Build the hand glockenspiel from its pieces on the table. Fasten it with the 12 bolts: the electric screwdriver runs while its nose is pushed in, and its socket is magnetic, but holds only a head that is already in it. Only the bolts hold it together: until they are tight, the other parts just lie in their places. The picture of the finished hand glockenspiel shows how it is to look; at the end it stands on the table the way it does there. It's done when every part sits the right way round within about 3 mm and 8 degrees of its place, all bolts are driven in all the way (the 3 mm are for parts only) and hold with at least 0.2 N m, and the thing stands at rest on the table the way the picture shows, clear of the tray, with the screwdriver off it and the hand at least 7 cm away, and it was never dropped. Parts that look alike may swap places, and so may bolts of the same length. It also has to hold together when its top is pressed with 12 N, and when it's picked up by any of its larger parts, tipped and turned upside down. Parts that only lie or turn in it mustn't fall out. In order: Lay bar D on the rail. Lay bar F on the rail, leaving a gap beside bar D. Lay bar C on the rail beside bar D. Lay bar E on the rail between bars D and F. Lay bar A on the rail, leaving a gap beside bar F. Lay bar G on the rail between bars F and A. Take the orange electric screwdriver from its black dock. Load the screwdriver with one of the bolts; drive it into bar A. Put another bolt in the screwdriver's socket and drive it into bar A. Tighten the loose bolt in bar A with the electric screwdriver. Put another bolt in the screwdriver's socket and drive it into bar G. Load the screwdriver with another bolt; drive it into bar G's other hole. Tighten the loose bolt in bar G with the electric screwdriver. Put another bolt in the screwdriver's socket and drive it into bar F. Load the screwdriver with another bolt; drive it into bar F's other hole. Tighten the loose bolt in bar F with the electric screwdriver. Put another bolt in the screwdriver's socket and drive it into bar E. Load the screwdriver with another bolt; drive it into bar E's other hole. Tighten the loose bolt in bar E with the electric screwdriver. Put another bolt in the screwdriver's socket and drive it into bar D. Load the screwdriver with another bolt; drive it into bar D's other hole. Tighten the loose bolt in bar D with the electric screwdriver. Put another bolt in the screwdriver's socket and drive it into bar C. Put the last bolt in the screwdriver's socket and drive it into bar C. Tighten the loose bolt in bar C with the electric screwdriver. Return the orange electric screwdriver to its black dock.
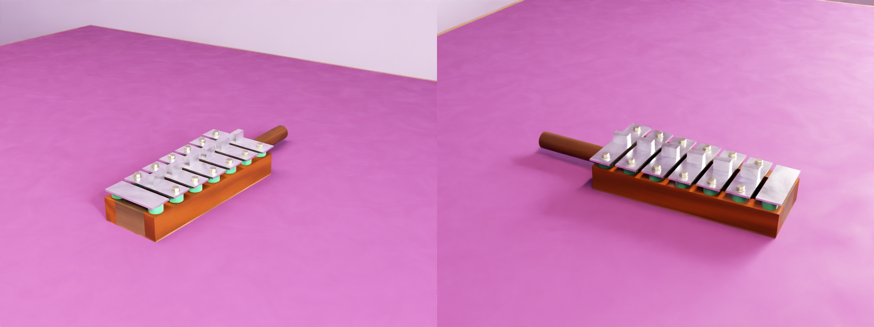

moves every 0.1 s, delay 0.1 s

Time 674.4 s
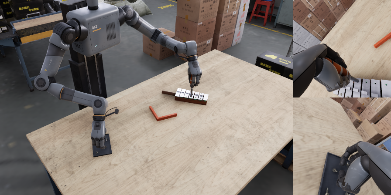C536 R441744472501600496492496400003t517533608i525560609m506544575r487540566e360686533 L570712573500600502467498594021t517473623i525437625m506435624r486457556e516675670

L500500500i499515495
L500499500i499515495
Li499515495
Li499515495
